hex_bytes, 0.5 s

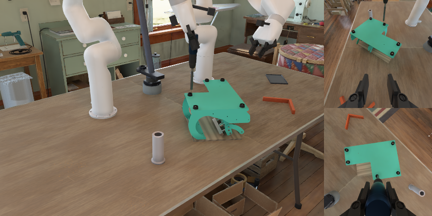R 119 265 1121, 36 93 -2, -6 0 -100, 34. L 429 356 1331, -54 71 -45, -64 0 77, 39. Camera 616, 0 43 90, 100 0 0

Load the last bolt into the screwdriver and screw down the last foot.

7C57CC829800800800C768008008008008008008E6
